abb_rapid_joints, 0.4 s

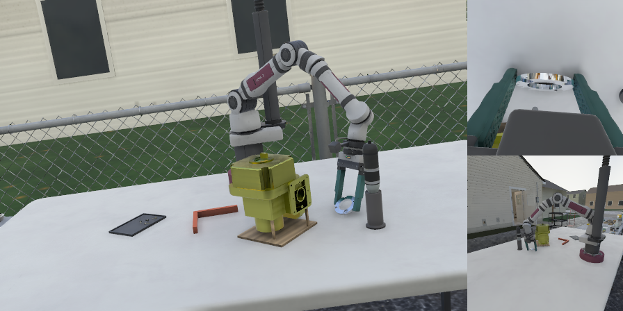R joints -38 56 79 -38 58 -82, 415 238 782, 14 -26 -96, 87 50 -1, 63. Camera 1689 -28 1258, -97 -2 -23, 2 99 -14
MoveAbsJ [-38.4,56.2,78.9,-37.6,58.0,-81.9], vmax, fine, tool0;
g_MoveTo 63.2;

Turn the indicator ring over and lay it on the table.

MoveAbsJ [-31.3,55.3,80.4,-17.2,51.9,-99.9], vmax, fine, tool0;
g_MoveTo 60.9;
